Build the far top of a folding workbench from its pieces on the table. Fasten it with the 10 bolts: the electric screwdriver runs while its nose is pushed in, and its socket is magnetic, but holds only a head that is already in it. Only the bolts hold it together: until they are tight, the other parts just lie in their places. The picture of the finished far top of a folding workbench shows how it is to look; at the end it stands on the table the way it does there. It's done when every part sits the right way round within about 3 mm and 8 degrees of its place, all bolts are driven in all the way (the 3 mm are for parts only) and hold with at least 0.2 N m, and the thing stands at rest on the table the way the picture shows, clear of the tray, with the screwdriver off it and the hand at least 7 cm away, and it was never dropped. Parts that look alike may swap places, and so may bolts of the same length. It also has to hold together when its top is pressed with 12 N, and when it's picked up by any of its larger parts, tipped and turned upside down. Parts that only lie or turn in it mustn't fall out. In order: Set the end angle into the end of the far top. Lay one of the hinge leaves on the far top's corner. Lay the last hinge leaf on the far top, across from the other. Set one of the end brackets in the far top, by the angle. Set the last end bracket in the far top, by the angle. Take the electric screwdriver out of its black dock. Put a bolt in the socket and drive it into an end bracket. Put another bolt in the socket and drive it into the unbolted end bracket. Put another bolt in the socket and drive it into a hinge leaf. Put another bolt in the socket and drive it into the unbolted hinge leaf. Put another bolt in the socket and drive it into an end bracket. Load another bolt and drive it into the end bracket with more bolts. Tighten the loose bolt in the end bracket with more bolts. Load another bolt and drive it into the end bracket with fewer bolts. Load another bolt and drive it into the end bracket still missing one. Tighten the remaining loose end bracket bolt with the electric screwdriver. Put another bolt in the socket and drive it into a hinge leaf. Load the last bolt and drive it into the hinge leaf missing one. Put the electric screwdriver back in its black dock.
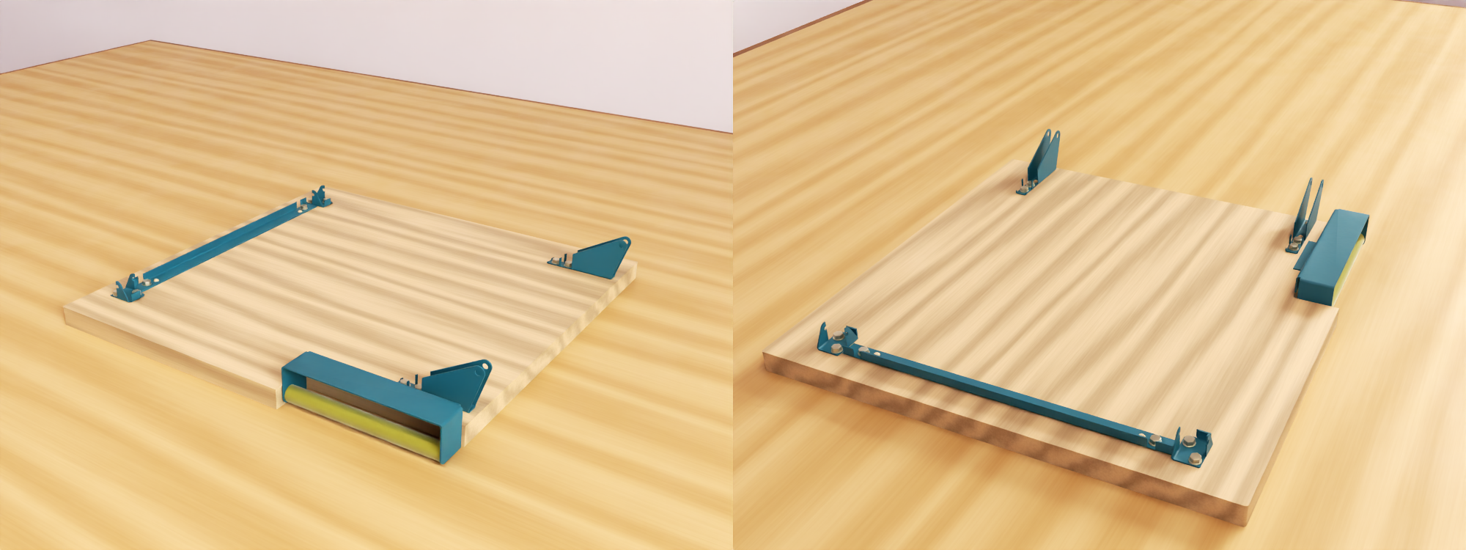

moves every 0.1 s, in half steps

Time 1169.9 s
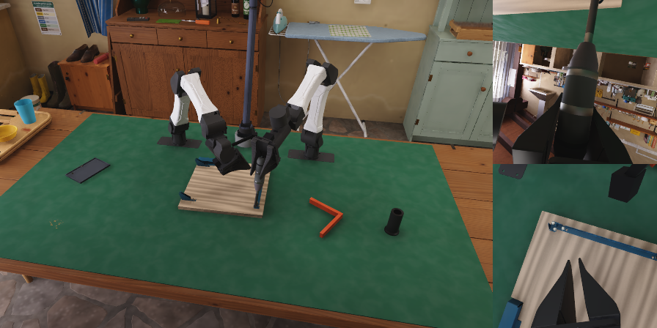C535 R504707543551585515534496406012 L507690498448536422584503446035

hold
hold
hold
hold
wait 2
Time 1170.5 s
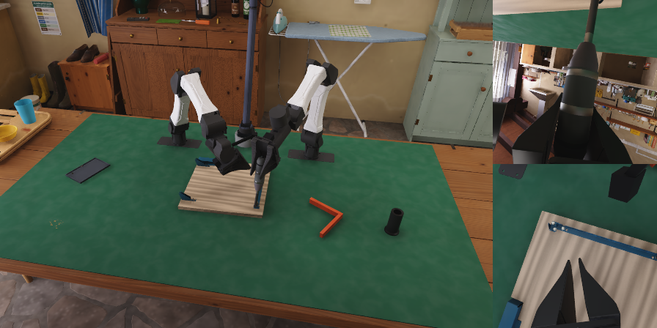C535 R504707543551585515534496406012 L507690498448536422584503446035

hold
hold
hold
hold
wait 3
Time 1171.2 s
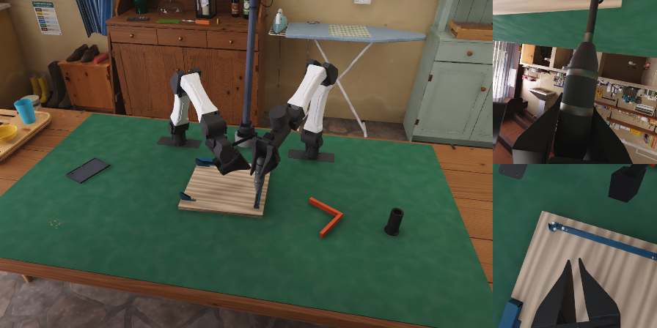C535 R504707543551585515534496406012 L507690498448536422584503446035

hold
hold
hold
hold
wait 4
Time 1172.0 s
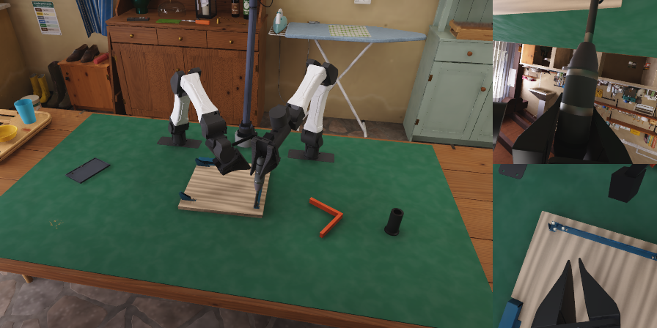C535 R504707543551585515534496406012 L507690498448536422584503446035

hold
hold
hold
hold
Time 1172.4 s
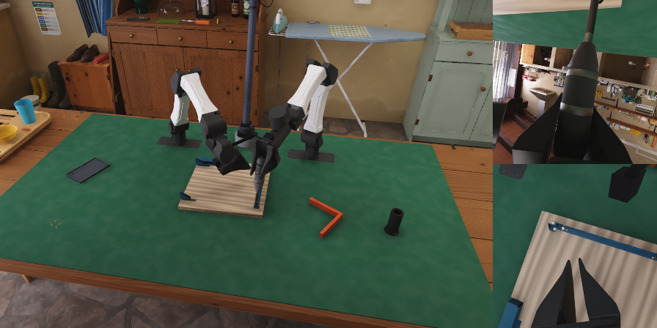C535 R504707543551585515534496406012 L507690498448536422584503446035

hold
hold
hold
hold
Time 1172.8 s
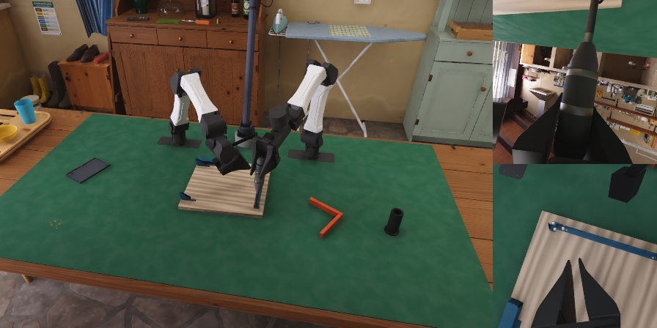C535 R504707543551585515534496406012 L507690498448536422584503446035

hold
hold
hold
hold
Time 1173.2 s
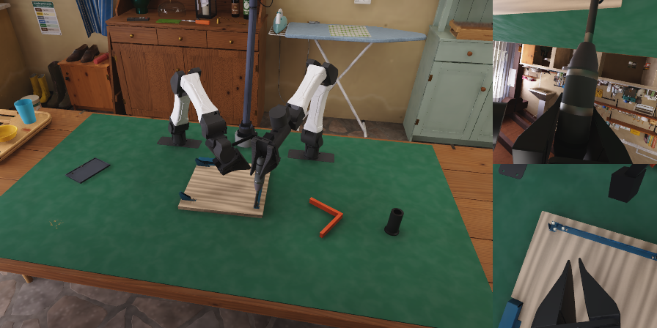C535 R504707543551585515534496406012 L507690498448536422584503446035

hold
hold
hold
hold
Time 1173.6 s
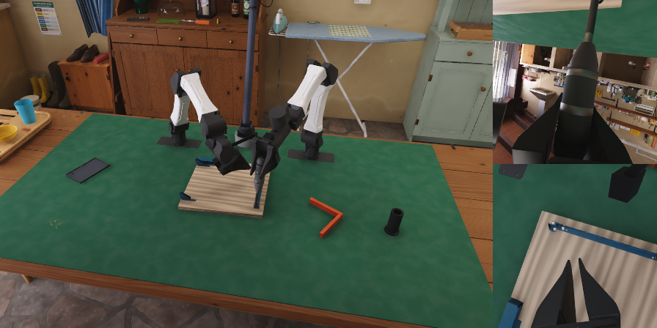C535 R504707543551585515534496406012 L507690498448536422584503446035

L496484491
L490486484502500498500
L482488475510500492500
L477488468516500488500
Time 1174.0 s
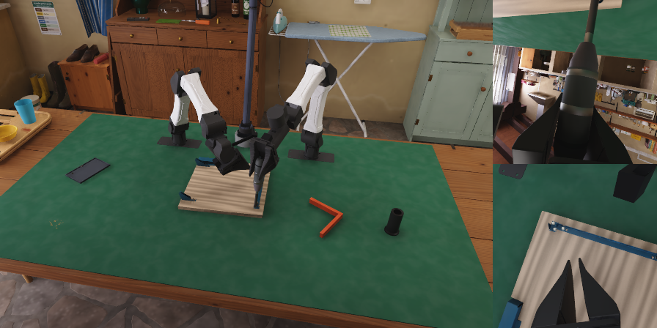C535 R504707543551585515534496406012 L505690497450542425584503446035

L475490469516502488500
L478490474512502491500
L483490479507500494500
L489488486502500498500
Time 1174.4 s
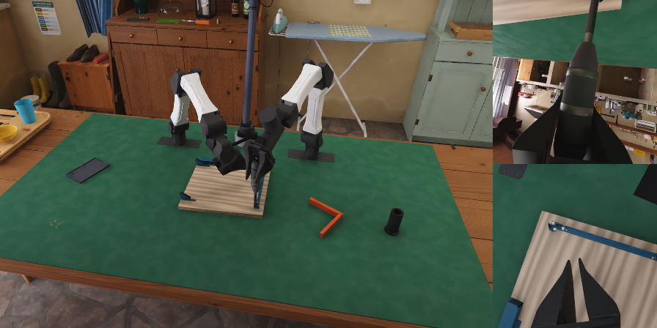C535 R504707543551585515534496406012 L503690494453552429584502446035

L494488493
hold
hold
hold
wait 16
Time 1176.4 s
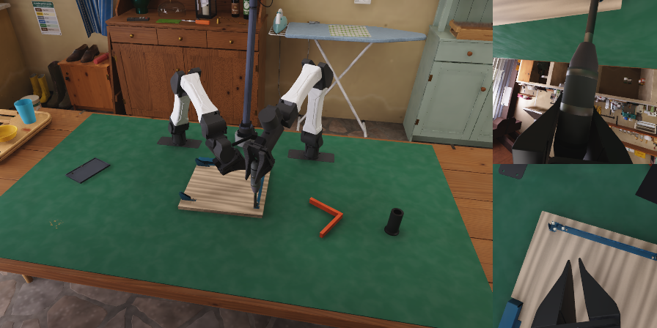C535 R504707543551585515534496406012 L503690494453553429584502446035

hold
hold
hold
hold
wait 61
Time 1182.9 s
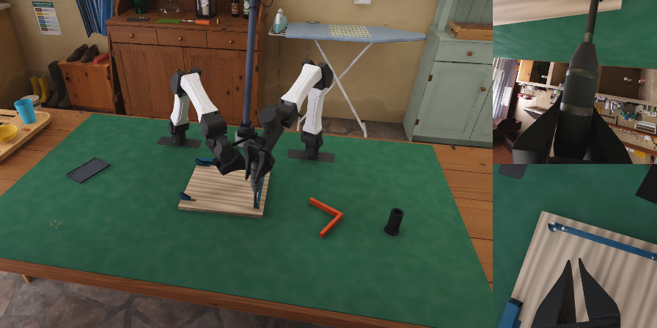C535 R504707543551585515534496406012 L503690494453553429584502446035

hold
hold
hold
hold
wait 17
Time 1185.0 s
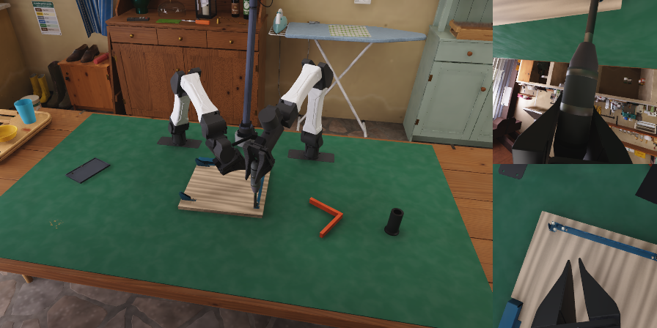C535 R504707543551585515534496406012 L503690494453553429584502446035

hold
R500504498 L495490497498500500500
R492508490 L502506500503500497500
R482512482 L509526504511500494500
R468524466 L519562520522500487500
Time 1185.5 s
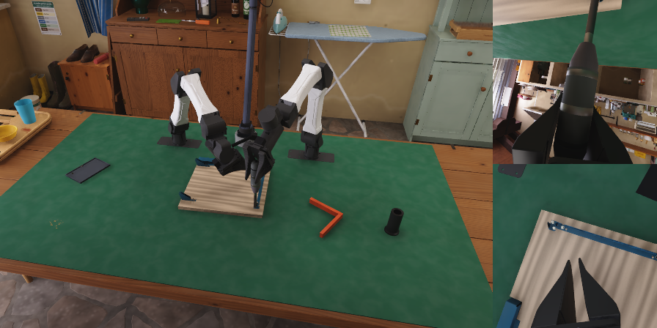C535 R503708542550585515534496406012 L503690493453553429584502446035

R460538456 L531598538534500478500
R465550463 L540620553541500473500
R477554478 L549636565548500467500
R488546492502500500500 L550638569
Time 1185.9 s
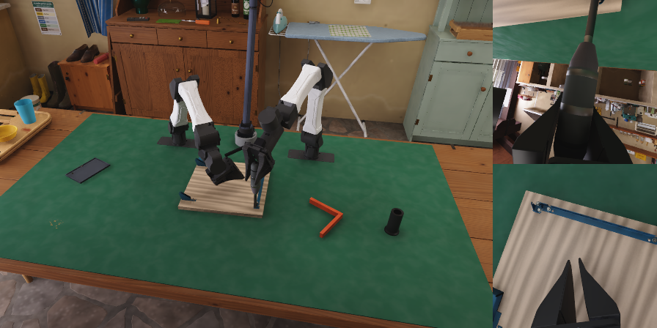C535 R497715536550585515534496406012 L503692493453555430584502446035

R494536499 L550638571548500467500
R496528501
R498522500 L552638568
R495524503503500503500 L550638571
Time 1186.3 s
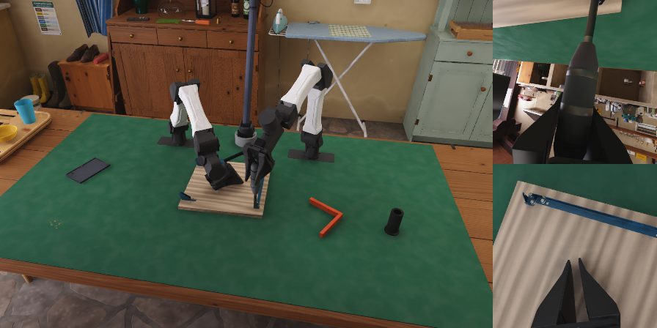C535 R497720536550585515534497406012 L503692493453555430584502446035

R489528505504502507500 L550638571
R481540506505502511500
R475552509506502517500 L550638571
R472558512506502519500
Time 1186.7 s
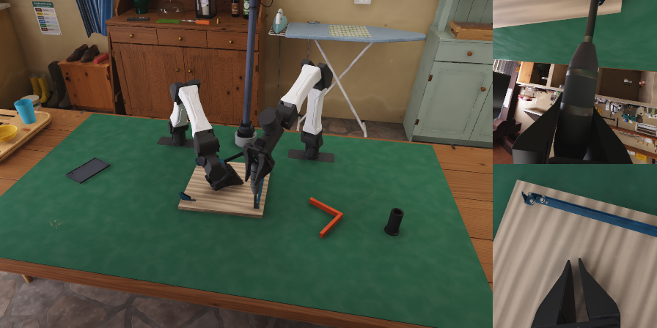C535 R496721536550585515534497406012 L503692493453555430584502446035

R470562513507502521500 L550638571
hold
L552638570
hold
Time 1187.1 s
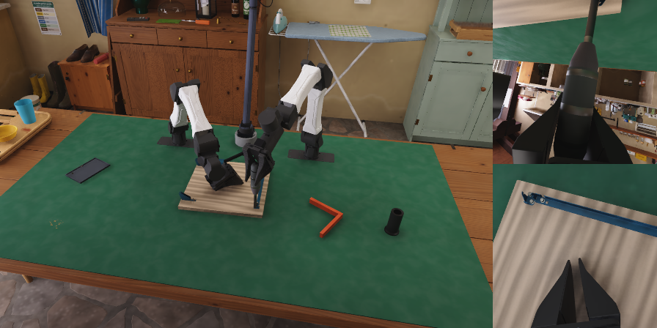C535 R496721536550586515534497406012 L503693493453555430584502446035

hold
L550638571
hold
hold
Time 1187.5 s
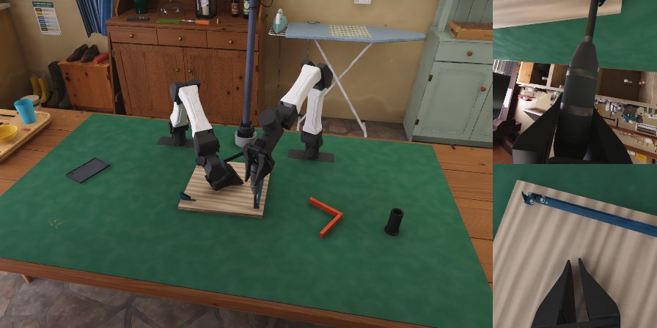C535 R496721536550586515534497406012 L503693493453555431584502446035

hold
hold
hold
hold
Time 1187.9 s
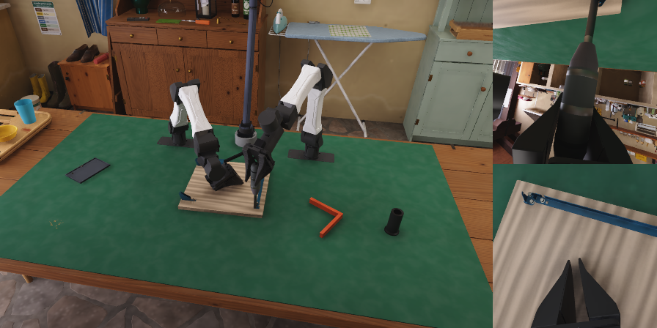C535 R496721536550586515534497406012 L503693493453555431584502446035

hold
hold
hold
hold
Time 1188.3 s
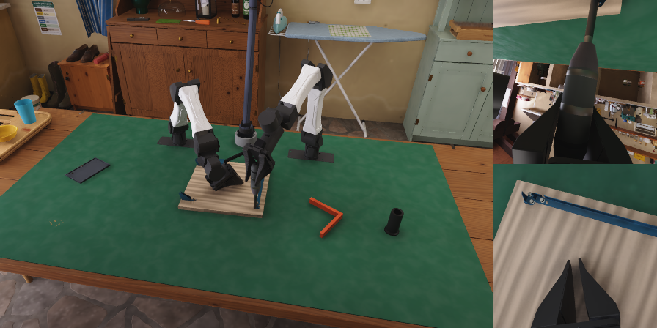C535 R496721536550585515534497406012 L503693493454555430584503446035

hold
hold
hold
hold
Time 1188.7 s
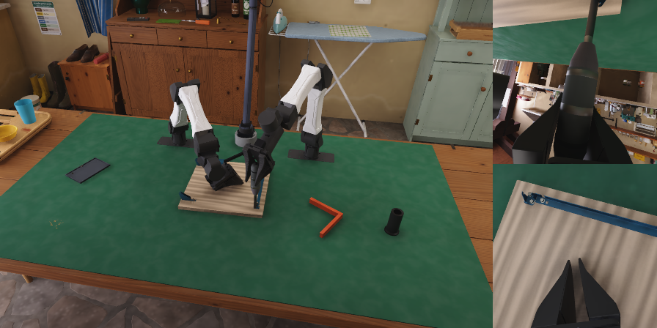C535 R496721536550585515534497406012 L503693493454555430584503446035

hold
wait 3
L543622566543500470500
L526580545528502479500
L511536524514500491500
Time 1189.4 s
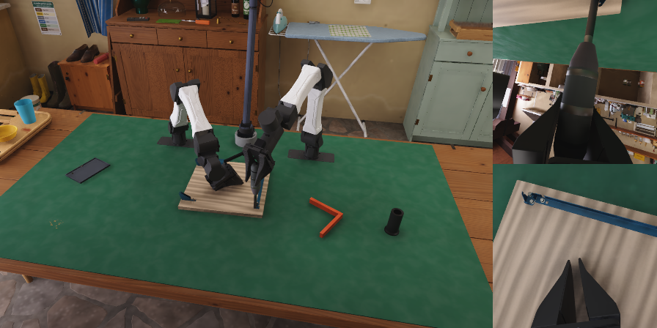C535 R496721536550585515534497406012 L503692493453554430584503446035

L500498508502498498500
L490468494491496506500
L486442483482492512500
L484422475477490517500
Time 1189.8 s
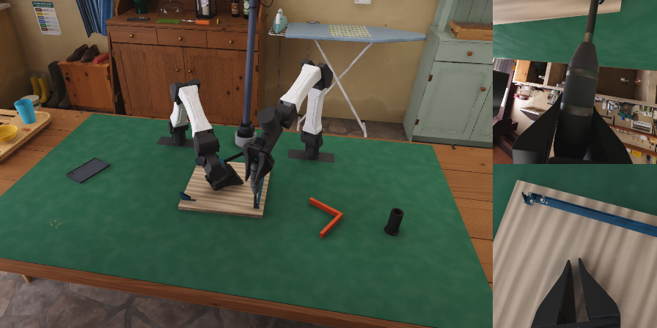C535 R496721536550585515534497406012 L503691493456553428586502449035

L481412469476488520500
L481406467472490521500
L479396468472492521500
L479392470
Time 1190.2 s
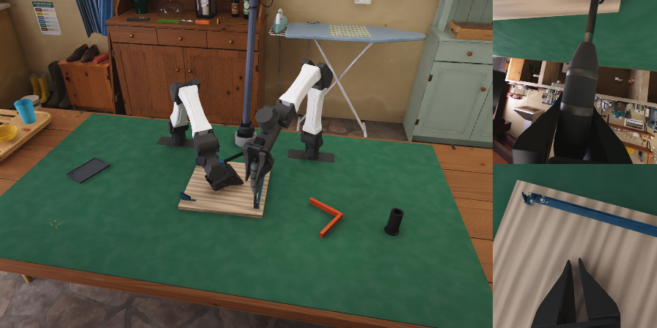C535 R496721536550585515534497406012 L503690493459553425588502453035

L481392471474498520500
L485406479479498517500
L493426485486498511500
L501440487490498508500
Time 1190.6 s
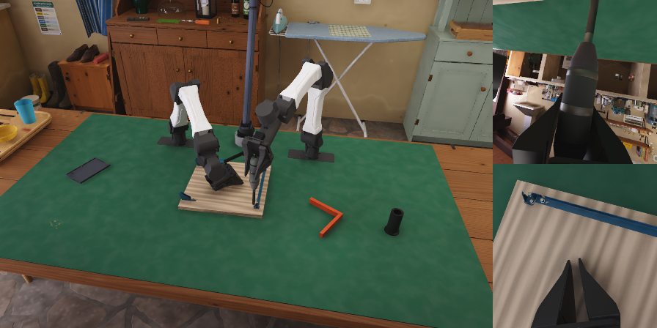C535 R496721536550585515534497406012 L503685492459551424589502454035

L497442488488498509500
hold
hold
hold
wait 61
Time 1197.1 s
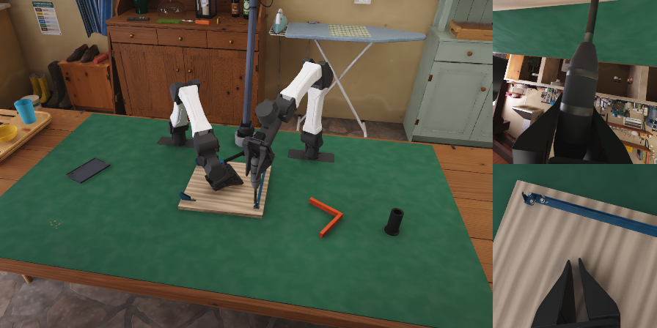C535 R496721536550585515534497406012 L504685493460553425589502454035

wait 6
R476548511504502518500 L485440477488502509500
R488526509502500510500 L478440474495504503500
R495510503501502506500 L470442468503508497500
R500496500500502502500 L470444464513512493500
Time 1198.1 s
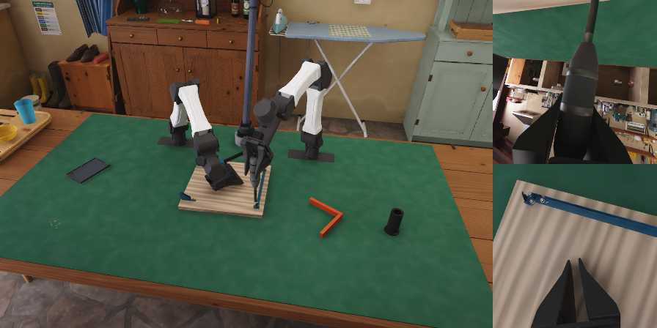C535 R497720536551585515534496406012 L503684492461558429588501452035

R500486498 L472456465513512495500
R500478498498500502500 L483472469506508499500
R504462499 L492484473
R508446500 L497486476
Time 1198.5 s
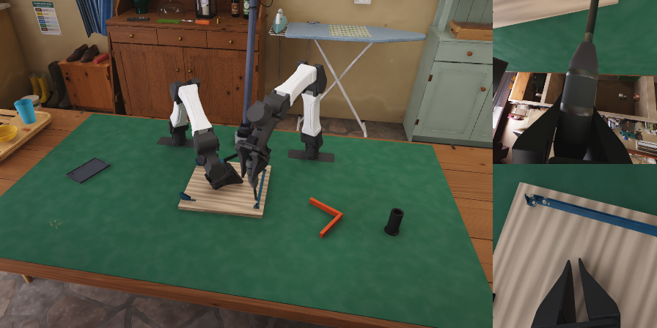C535 R497718536550585516534498406012 L501685489461569439585501448035

R517440513 L497478478486500509500
R527446531 L495478479
R534458542500500500500 L494476481
R533470538
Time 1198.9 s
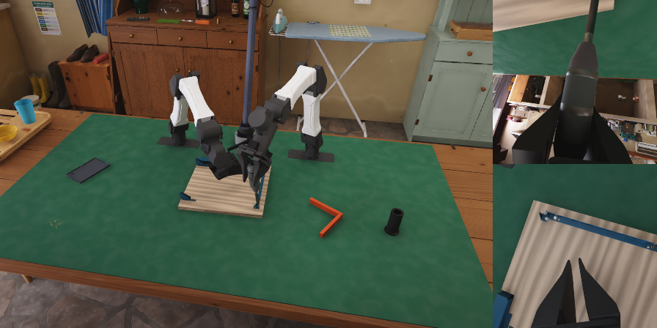C535 R501709540550585515534496406012 L502689489462570439585501448035

R522484528500500500500
hold
R504498507500500500500
hold
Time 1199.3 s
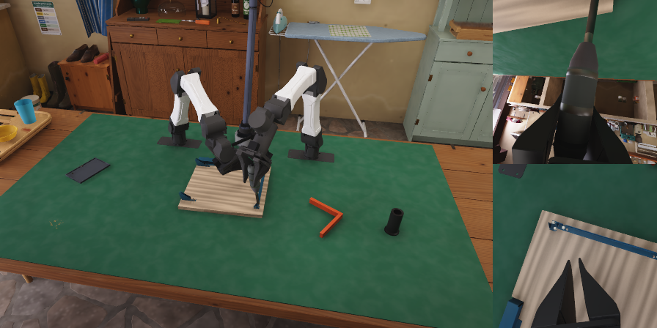C535 R504707543550585515534497406012 L502689489462570439585501448035

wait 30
L489464480
L487476480486500509500
L488482482488500509500
L490478482
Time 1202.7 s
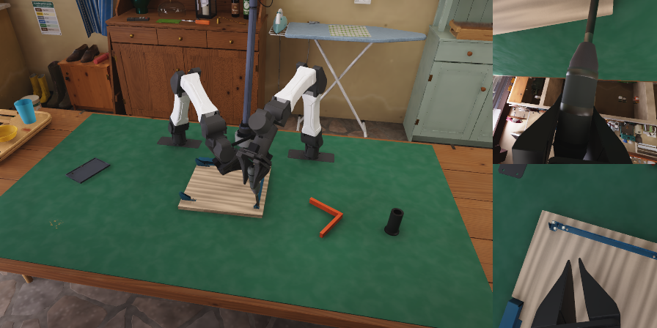C535 R504707543550585515534497406012 L502691489462570440585501448035

L488476482487500507500
L490478484489500506500
L495474485
L492472492
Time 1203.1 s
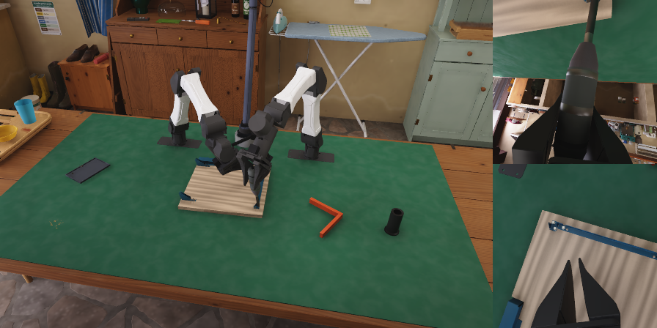C535 R504707543550585515534497406012 L503692489462570440585501448035

L494474493
L499476494491500506500
L497480497493500504500
L500482498495500503500
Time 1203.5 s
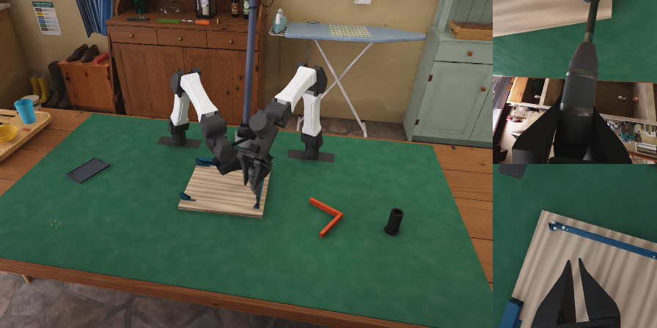C535 R504707543550585515534497406012 L502692489462569439585501448035

L507482505490500508500
L512480518483500514500
L520480526475500518500
L521478530473500518500
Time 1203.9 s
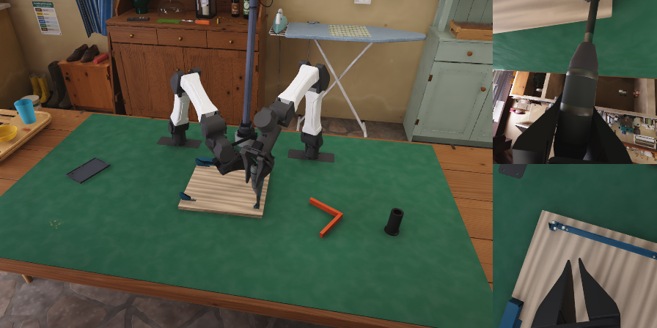C535 R504707543550585515534497406012 L505691491458562434585502448035

L518482527477500515500
hold
L508486508493500506500
L505488503
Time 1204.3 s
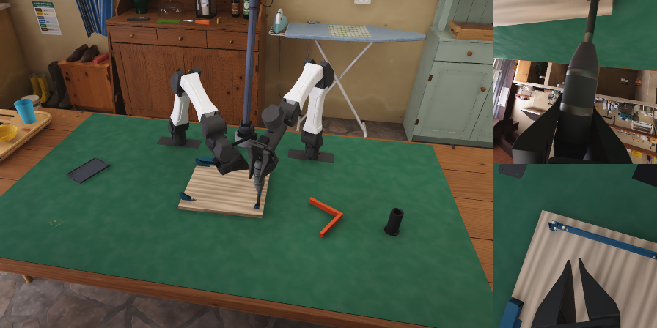C535 R504707543550585515534497406012 L507690495455553429585502448035

hold
hold
hold
hold
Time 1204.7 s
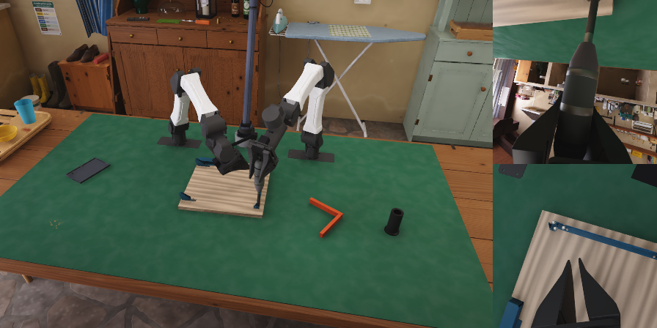C535 R504707543550585515534497406012 L507690495454553429585503447035

hold
hold
hold
hold
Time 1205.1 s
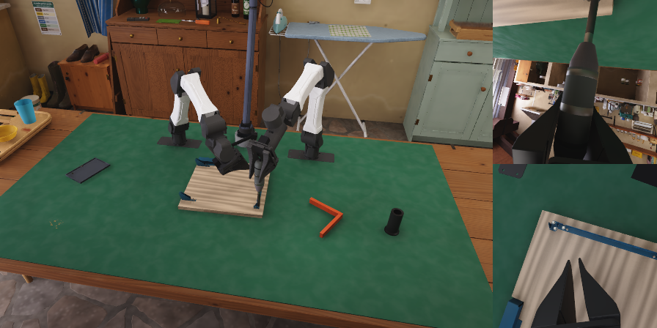C535 R504707543550585515534497406012 L507690495454553429585503447035

hold
hold
hold
hold
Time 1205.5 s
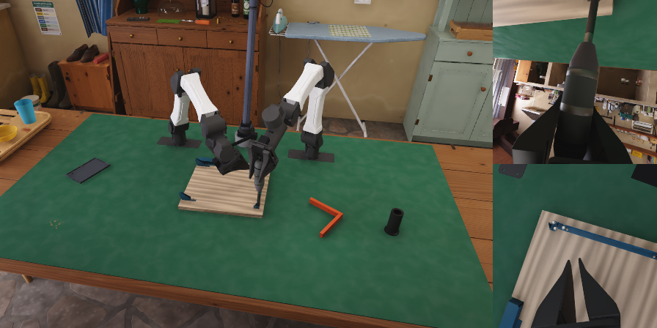C535 R504707543550585515534497406012 L507690495454553429585503447035

hold
hold
hold
hold
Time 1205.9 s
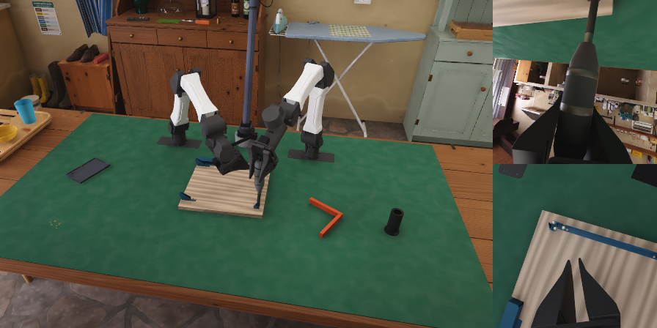C535 R504707543550585515534497406012 L507690495454553429585503447035

hold
hold
hold
hold
